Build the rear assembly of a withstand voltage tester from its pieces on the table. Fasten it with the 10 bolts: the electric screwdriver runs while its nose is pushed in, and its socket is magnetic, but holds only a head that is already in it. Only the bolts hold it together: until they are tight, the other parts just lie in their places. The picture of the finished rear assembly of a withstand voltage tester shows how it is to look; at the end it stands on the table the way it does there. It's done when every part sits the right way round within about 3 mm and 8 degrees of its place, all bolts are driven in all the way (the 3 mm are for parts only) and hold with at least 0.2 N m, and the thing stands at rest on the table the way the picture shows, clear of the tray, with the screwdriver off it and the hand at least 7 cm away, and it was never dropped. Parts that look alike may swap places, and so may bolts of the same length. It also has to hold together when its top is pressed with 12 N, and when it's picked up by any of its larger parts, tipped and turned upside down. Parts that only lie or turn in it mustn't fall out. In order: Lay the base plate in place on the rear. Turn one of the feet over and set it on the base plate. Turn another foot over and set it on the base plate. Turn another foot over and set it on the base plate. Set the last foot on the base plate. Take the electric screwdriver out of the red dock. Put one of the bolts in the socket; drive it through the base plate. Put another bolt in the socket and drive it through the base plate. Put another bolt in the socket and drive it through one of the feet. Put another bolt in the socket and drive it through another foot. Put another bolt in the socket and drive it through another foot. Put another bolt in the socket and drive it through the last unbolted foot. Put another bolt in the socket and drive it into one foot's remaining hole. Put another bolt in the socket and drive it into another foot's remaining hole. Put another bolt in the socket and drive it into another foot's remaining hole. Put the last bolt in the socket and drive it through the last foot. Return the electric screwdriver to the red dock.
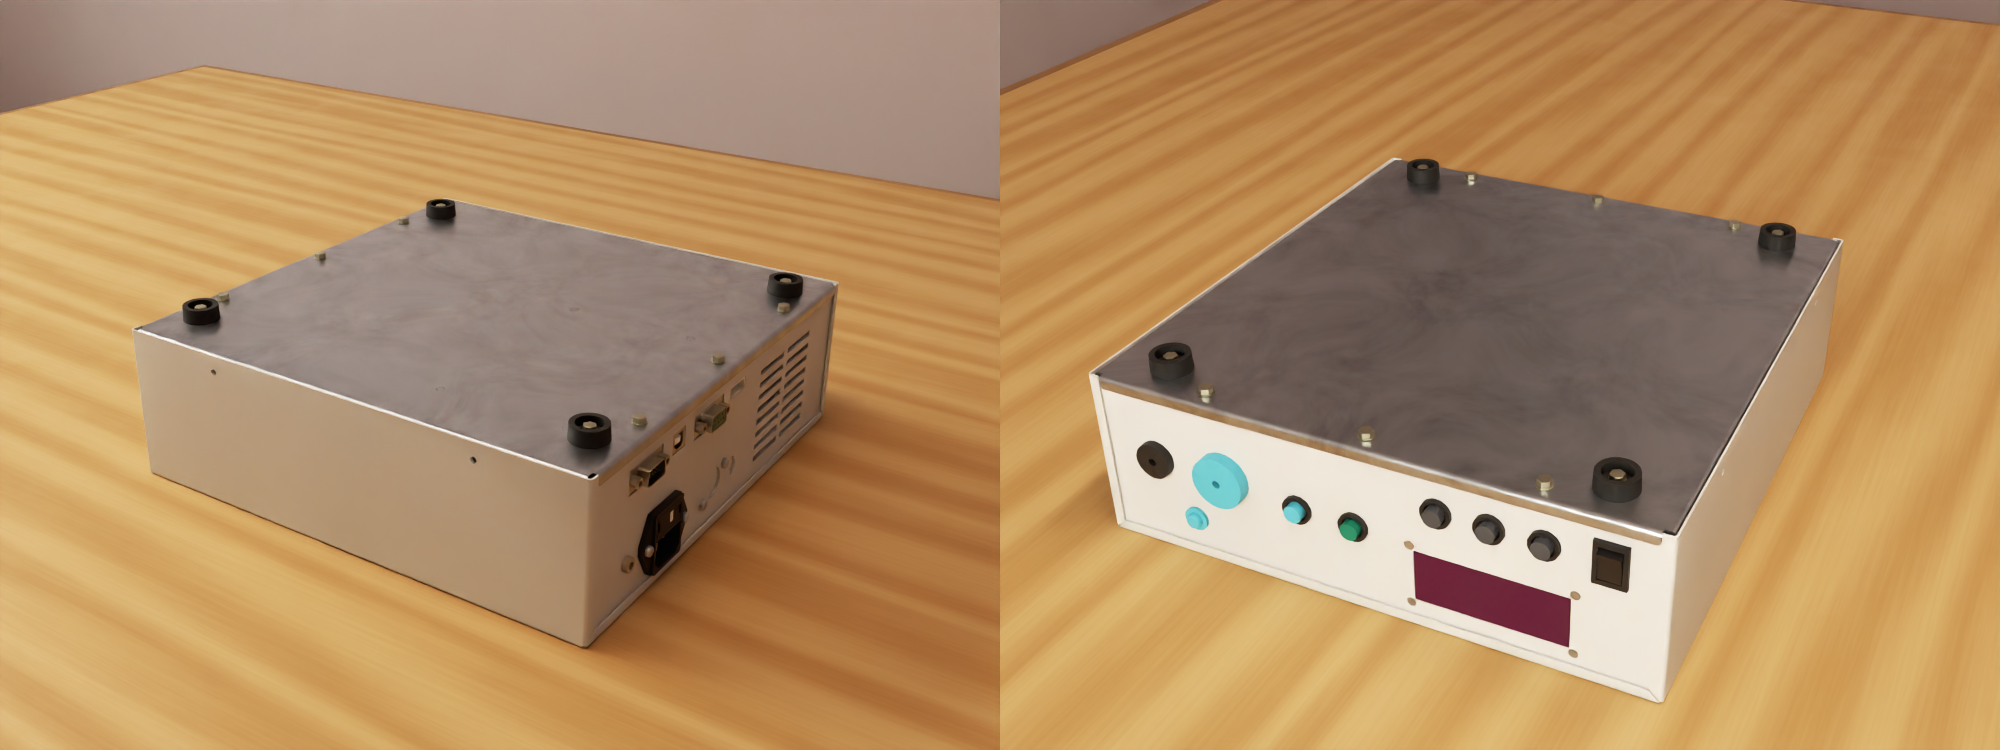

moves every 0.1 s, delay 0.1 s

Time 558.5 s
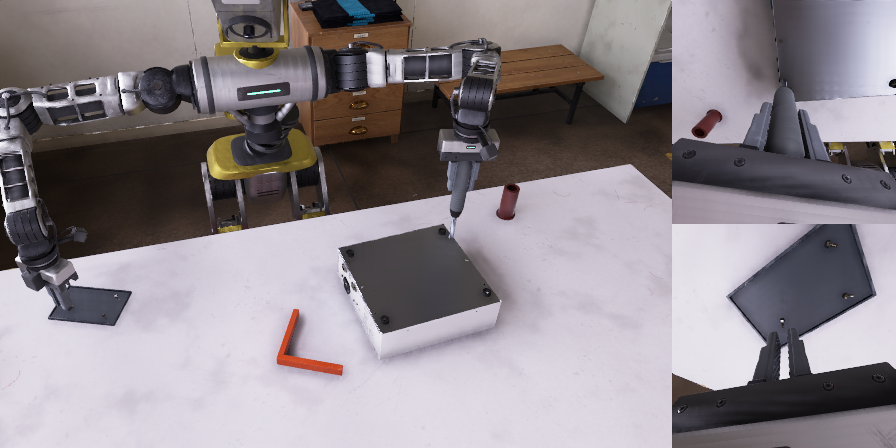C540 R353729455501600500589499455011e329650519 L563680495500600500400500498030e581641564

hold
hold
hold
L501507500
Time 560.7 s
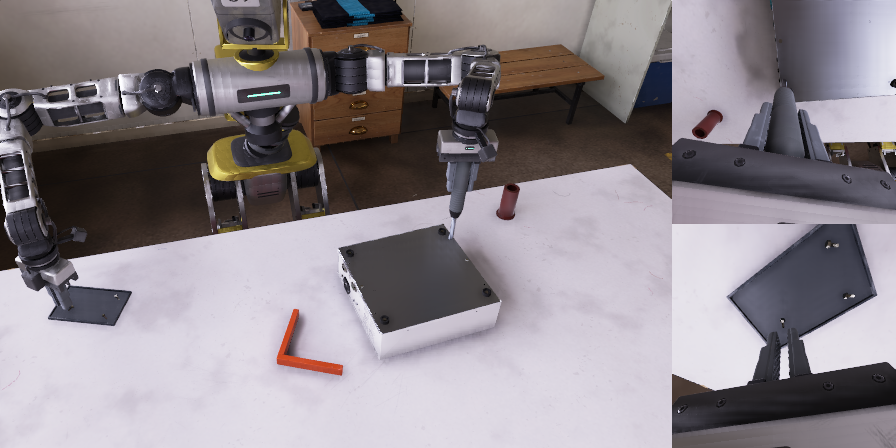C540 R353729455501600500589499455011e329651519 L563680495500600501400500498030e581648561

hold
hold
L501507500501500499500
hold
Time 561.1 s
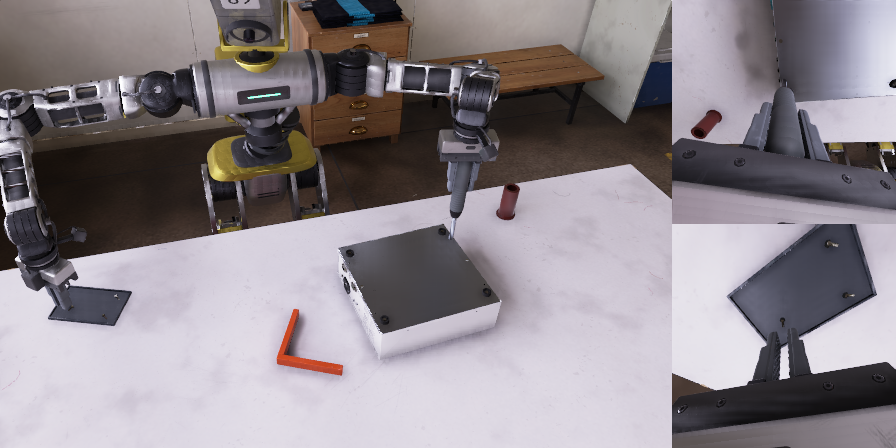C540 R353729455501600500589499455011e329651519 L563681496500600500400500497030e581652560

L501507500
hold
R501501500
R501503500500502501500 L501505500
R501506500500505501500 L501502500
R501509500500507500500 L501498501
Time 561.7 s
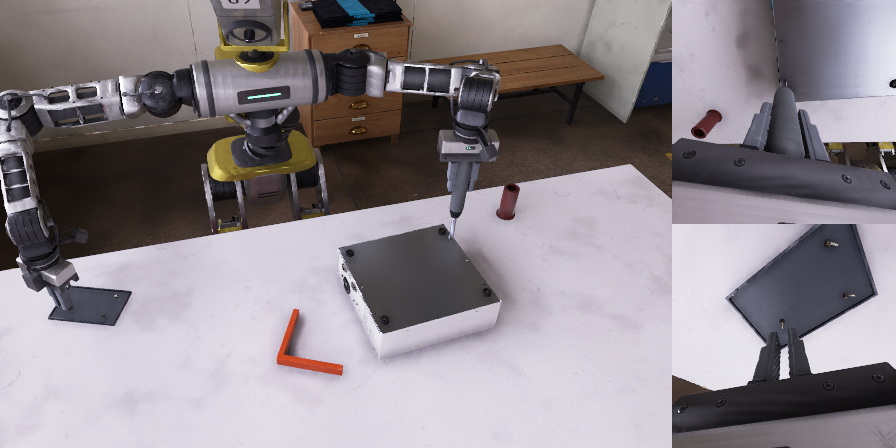C540 R353731456500600500588500452011e329652519 L563680495500600500400500497030e581652560

R500510500500508500500 L501493501
R499509500500507501500 L500487500e500493498
R499507500500504500500 L495481500500499499500
R500505501500502500500 L487483498500498499500e498487493
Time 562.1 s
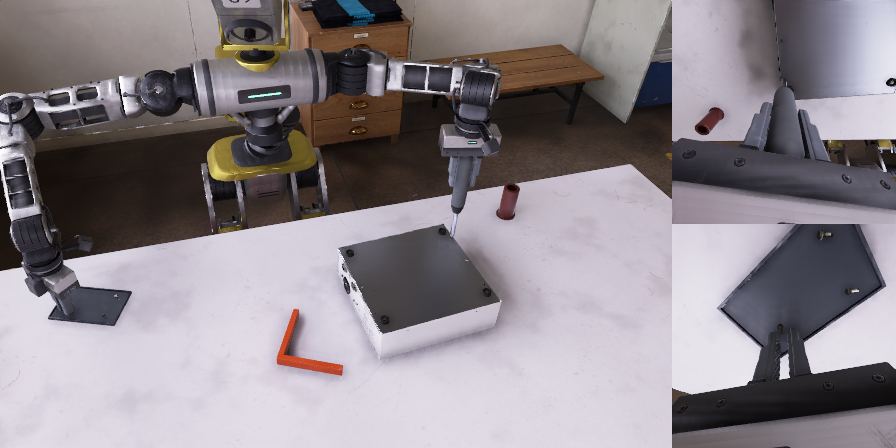C540 R353734455500600500583500444011e329652518 L563675496500600500400500497030e580650559

R500504501500500500489e500505501 L478486495500496500500e497486490
R500501500500500500500 L468489493500494501500e496484486
L460491493500493500500e494483482
L453492493500492500500e492478481
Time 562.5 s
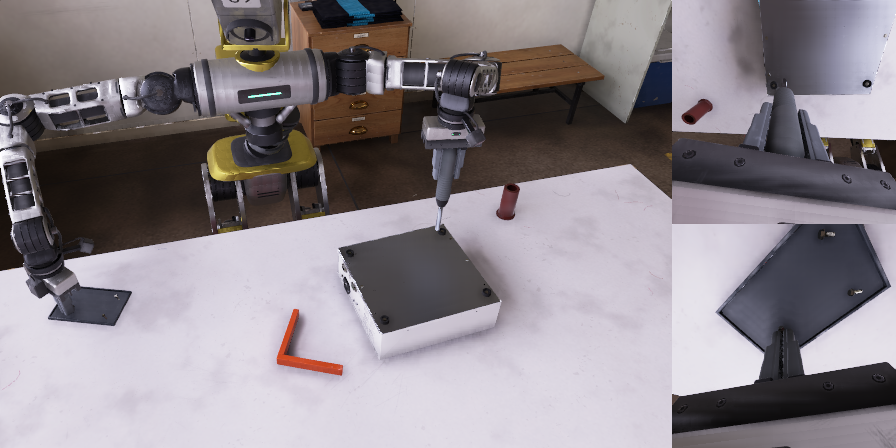C540 R353735456500600500582500443002e329653518 L549670493500600500401500489030e579642552

L450494494500492500500
L450493492500492500500e486479475
L451494491500491500500
L454495493500491500500
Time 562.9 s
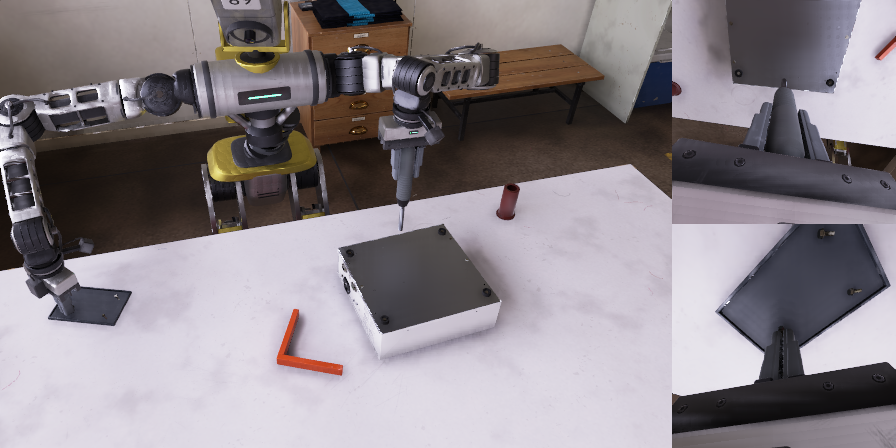C540 R353735456500600501582500443002e329654518 L528668489501600501403501475030e573634541

L454496493500492501500e481486473
L453496492499492501500
R500501500 L452495492499491500500
L451494493500491500500
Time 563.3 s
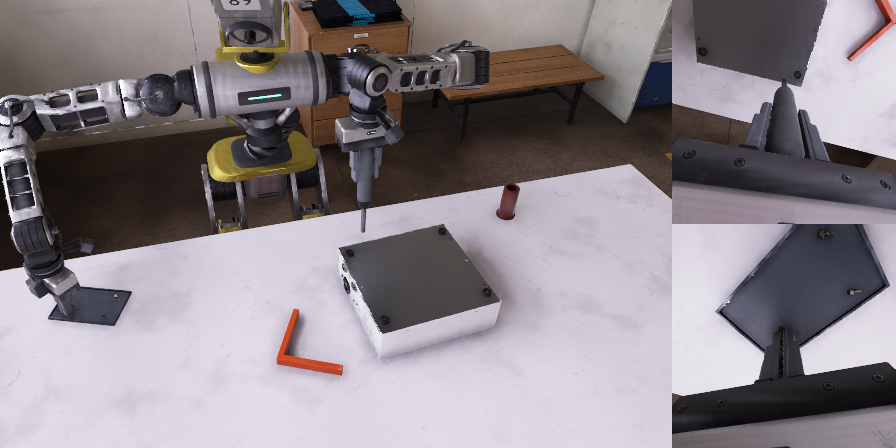C540 R353735456500600500582500443002e329654518 L504666485501600500408501461030e563628528

L451494492500492500500
L453495492500492500500
L455495492500492500500
L453494492500492501500
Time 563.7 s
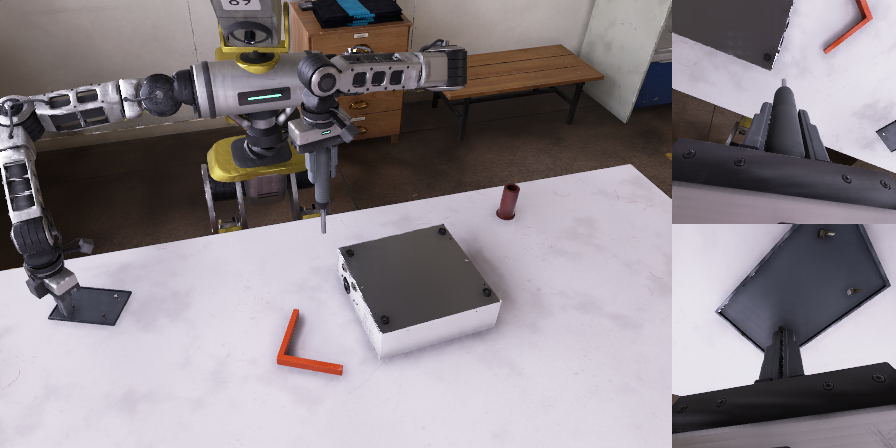C540 R353735456500600500582500443002e329654518 L486664482501600501412501452030e547622516

L451494493499491501500
L450494494499491500500
L454495494500492500500
L461496494500493500500
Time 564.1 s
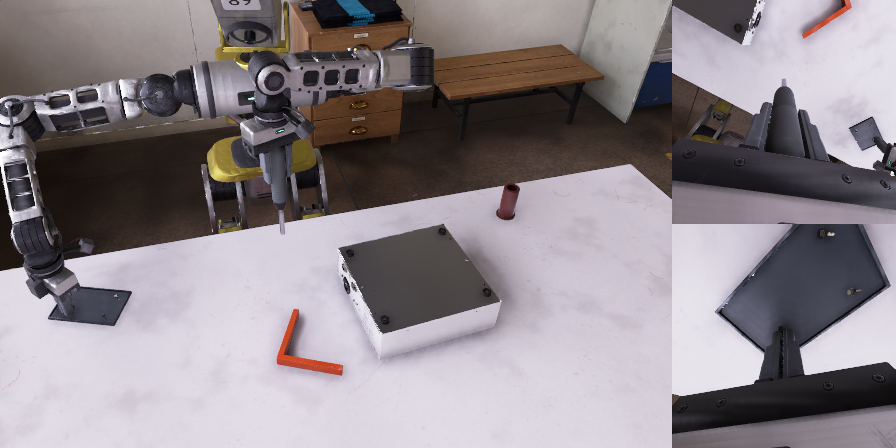C540 R353735456500600500582500443002e329654518 L464662479501600501420501441030e529618508

L471497495499495500500
L480498497499497500500
L488498498500498500500
hold
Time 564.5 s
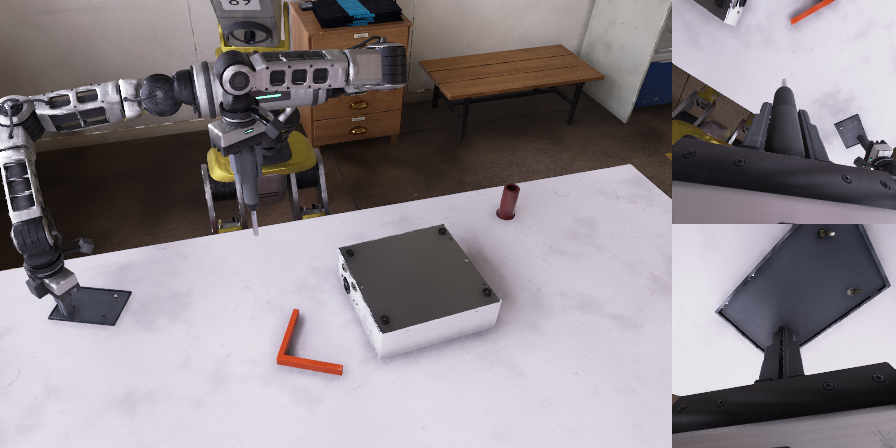C540 R353735456500600500582500443002e329654518 L454661477501600500423501436030e519617506

hold
L500499501500500501500
hold
L500500500
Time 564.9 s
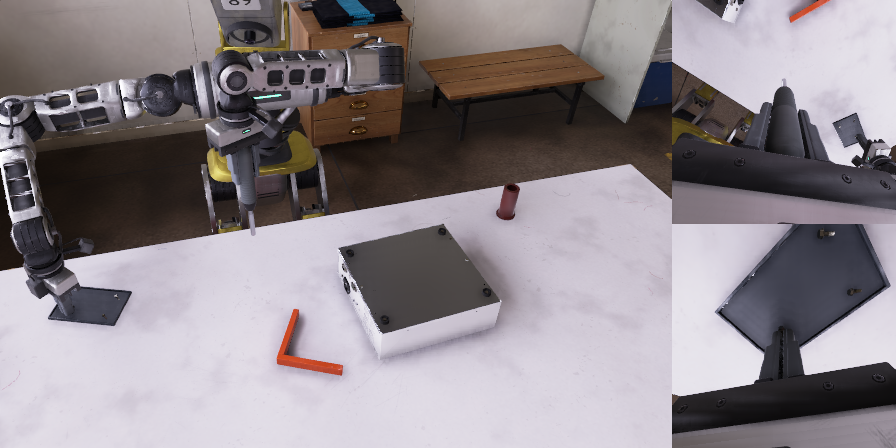C540 R353735456500600500582500443002e329654518 L454661477500600500423500436030e519617506

hold
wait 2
R500499500
R501496500
R504493501501500499500
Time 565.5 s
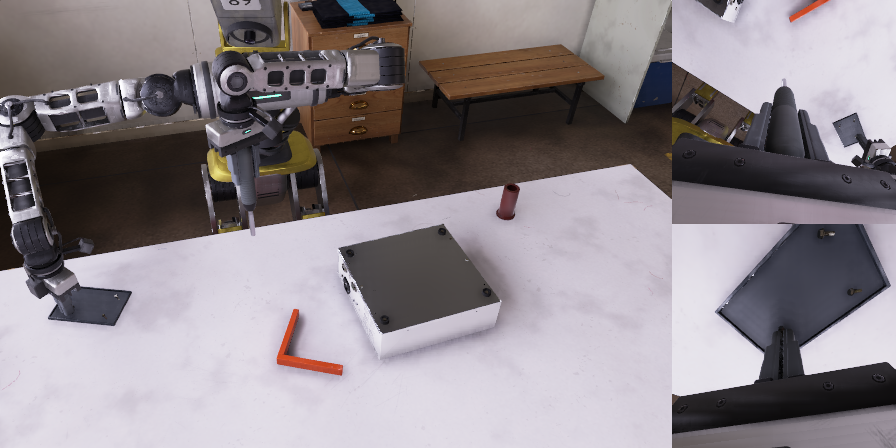C540 R353734456500600500582500443002e329653518 L454662477500600500423500436030e519617506

R510492502502501497500
R520491504505502494500
R533491507508503490500
R542491509510504487500
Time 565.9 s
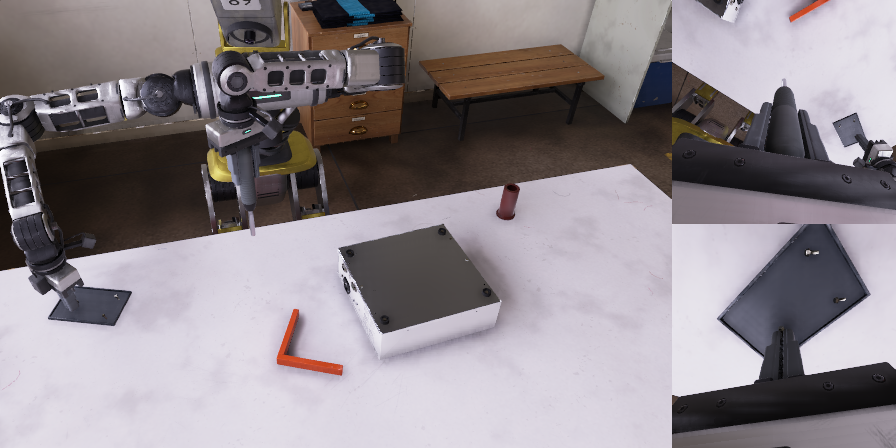C540 R362731458509599508581497441002e330655517 L454662477500600500423500436030e519617506

R546493510511505485500
R548492510512505485500
R550490511513505484500
R552488510513504484500
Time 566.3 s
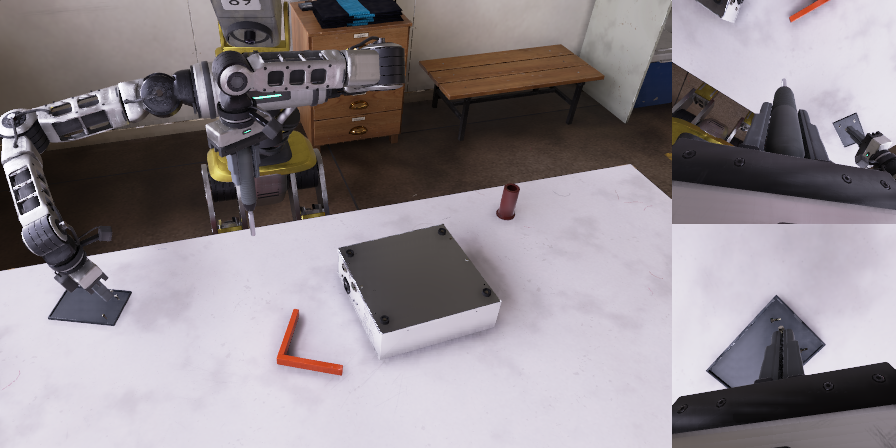C540 R381727462529593522575492435002e332663512 L454662477500600500423500436030e519617506

R553486509513504484500
R552486509514505485500
R551486510514504485500
R551486510514504485500
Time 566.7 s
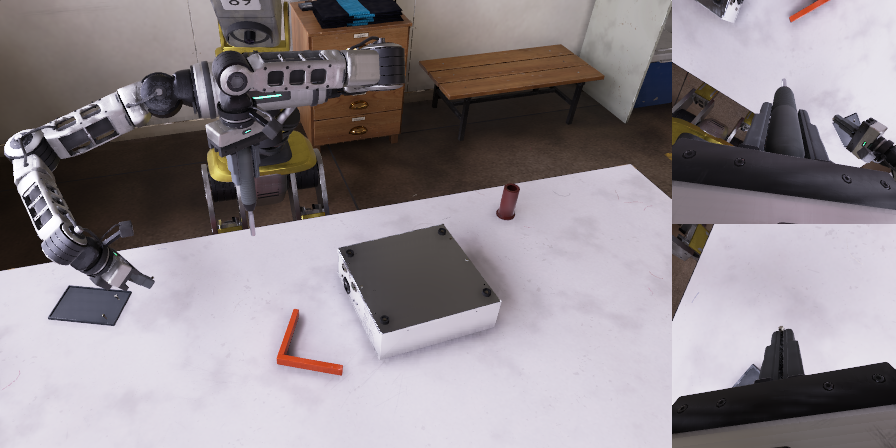C540 R404721466551578537568490428002e338672506 L454662477500600500423500436030e519617506

R551487509514504485500
R550487508514503485500
R548488507514503486500
R547489508514503487500e520520488
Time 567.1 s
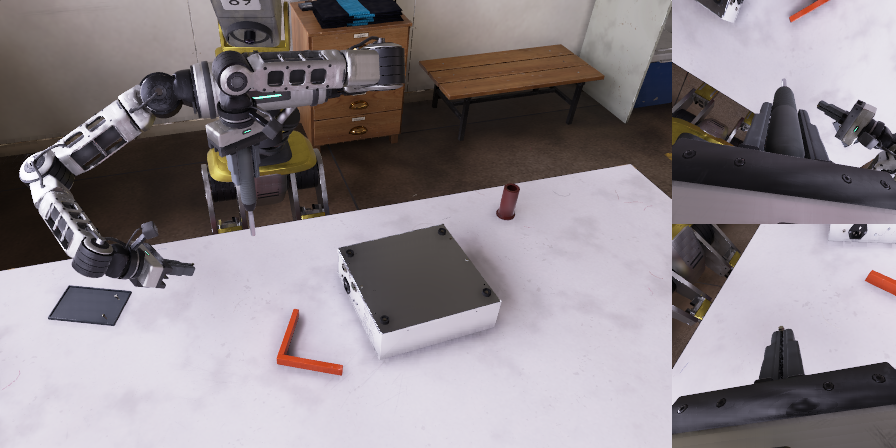C540 R426715470568555549563492423002e346682500 L454662477500600500423500436030e519617506

R548492509515502487500
R546494509514502487500
R541495508512502488500
R532496507510502491500
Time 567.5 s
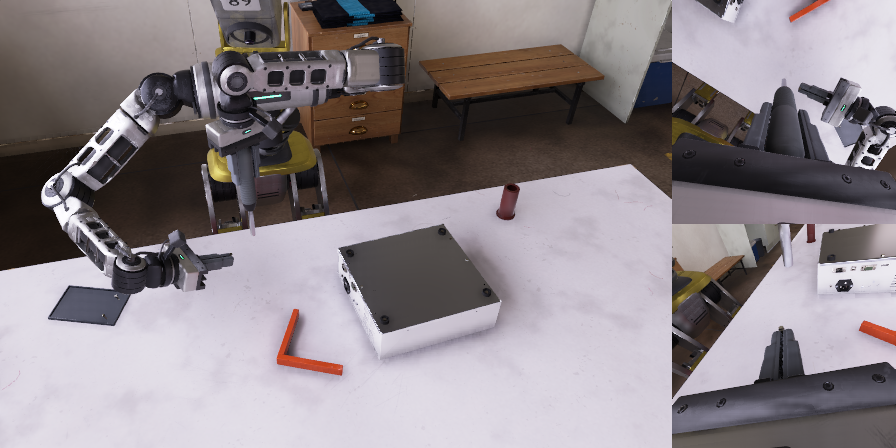C540 R446712474578529556559497420002e356692497 L454662477500600500423500436030e519617506

R522498505507501494500
R512500504504501496500
R505500502
hold
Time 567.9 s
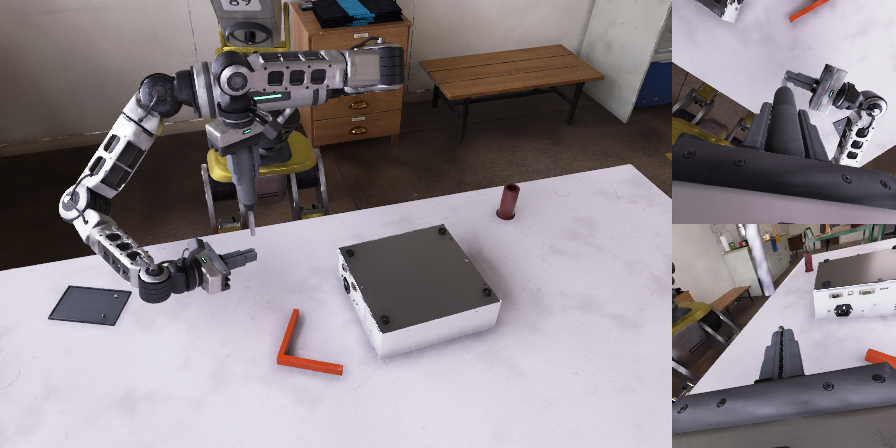C540 R455711477581517557558500418002e360696497 L454662477500600500423500436030e519617506

hold
hold
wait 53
R500498500
R500493501
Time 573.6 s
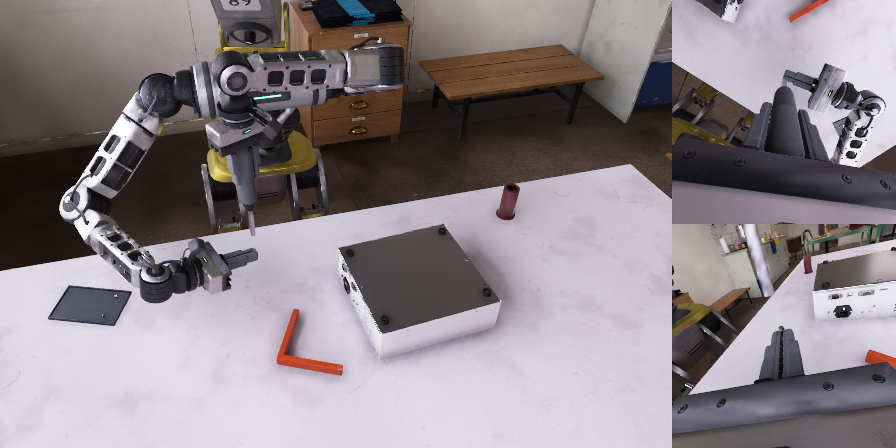C540 R455711477580517557558500418002e360696497 L454662477500600500423500436030e519617506

R500487501
R499482502
R499482501
R500486501
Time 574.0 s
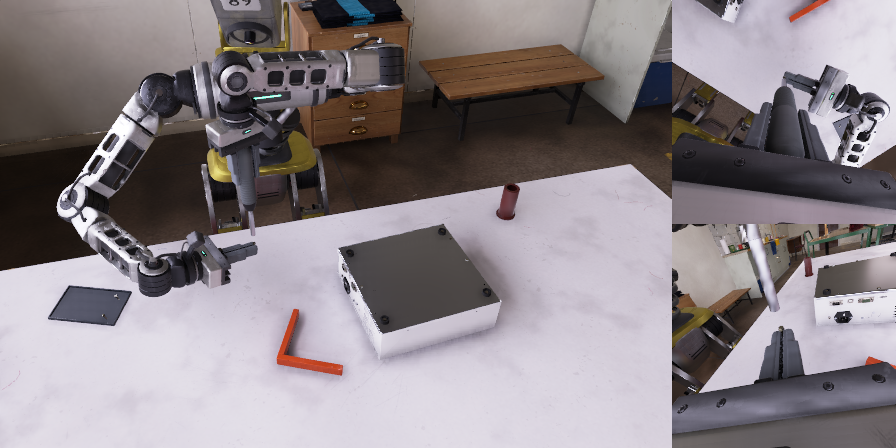C540 R454704477580517557558500418002e359694496 L454662477500600500423500436030e519617506

R501491500
R500494500
R500496500
hold
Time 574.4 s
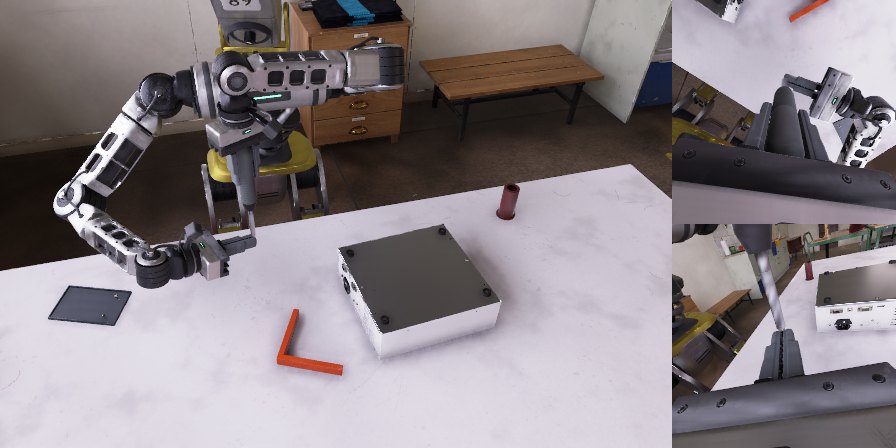C540 R454701477580517557558500418002e358693496 L454661477500600501423500436030e519617506

hold
hold
R500499500
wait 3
L500500500500506500500
L500499500500515500500
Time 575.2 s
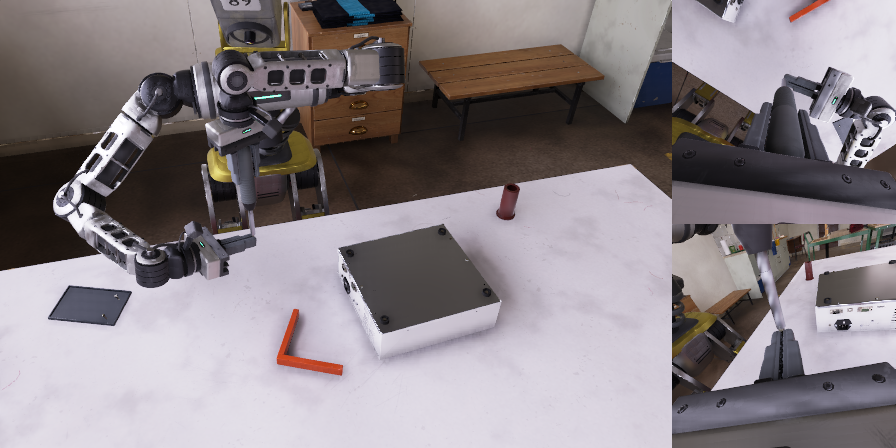C540 R455701477580517557558500418002e358693496 L454661477500600500423500437030e519617506

L500499500500524500500
L500500500500530500500
L500500500500533500500
L500499500500534500500
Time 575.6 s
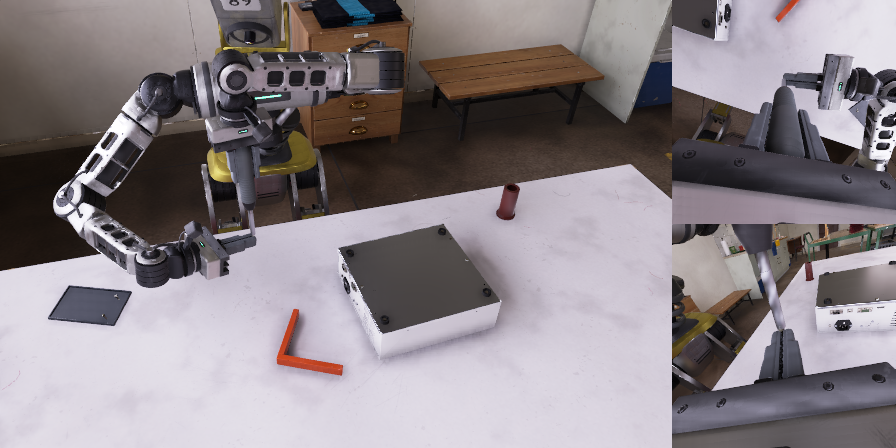C540 R455701477580517557558500418002e358693496 L454661477500600500404500471030e519620505

L500499500500534500500
L500500500500534500500
L500500500500532500500
L500500500500528500500e501497501
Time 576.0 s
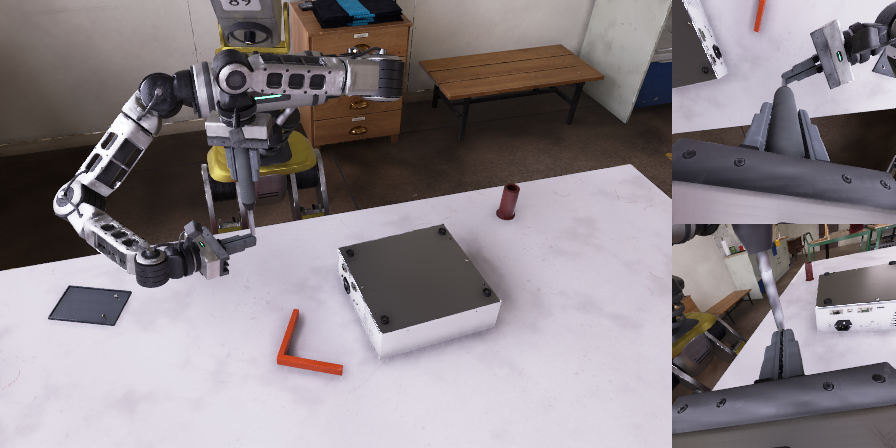C540 R455701477580517557558500418002e358693496 L454661477500600500403500522030e519623504

L500499500500519500500
L501499500e501495502
hold
L500500500500500500500
